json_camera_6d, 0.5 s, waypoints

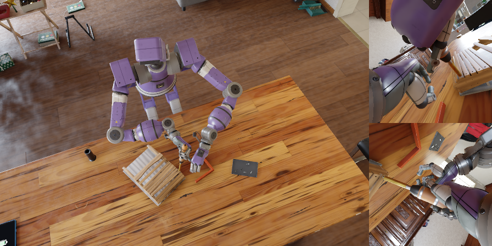R -14 210 1557, -13 89 -44, 98 19 9, 0, tips 65 96 79, 21 33 78, 5 28 62, -11 28 55. L 55 265 1644, -13 83 54, 41 -46 79, 2, tips 18 -34 107, 18 -60 108, 7 -43 74, -10 -40 66. Base. Camera 2397, -7 -53 -84
{"right": {"position": [-0.014, 0.210, 1.557], "rotation": [-0.165, 0.420, 0.892, 0.977, 0.192, 0.090], "gripper": 0.000, "thumb": [0.065, 0.096, 0.079], "index": [0.021, 0.033, 0.078], "middle": [0.005, 0.028, 0.062], "ring": [-0.011, 0.028, 0.055]}, "left": {"position": [0.055, 0.265, 1.644], "rotation": [-0.905, -0.322, 0.279, 0.406, -0.457, 0.791], "gripper": 0.002, "thumb": [0.018, -0.034, 0.107], "index": [0.018, -0.060, 0.108], "middle": [0.007, -0.043, 0.074], "ring": [-0.010, -0.040, 0.066]}, "base": [0.000, 0.000, 0.000]}

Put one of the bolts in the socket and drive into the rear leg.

{"right": {"position": [-0.025, 0.220, 1.551], "rotation": [-0.100, 0.358, 0.928, 0.988, 0.147, 0.050], "gripper": 0.000, "thumb": [0.064, 0.095, 0.080], "index": [0.022, 0.033, 0.072], "middle": [0.006, 0.030, 0.059], "ring": [-0.011, 0.031, 0.051]}, "left": {"position": [0.054, 0.265, 1.644], "rotation": [-0.905, -0.322, 0.277, 0.405, -0.457, 0.792], "gripper": 0.002, "thumb": [0.018, -0.035, 0.106], "index": [0.018, -0.059, 0.108], "middle": [0.007, -0.043, 0.074], "ring": [-0.010, -0.040, 0.066]}, "base": [0.000, 0.000, 0.000]}
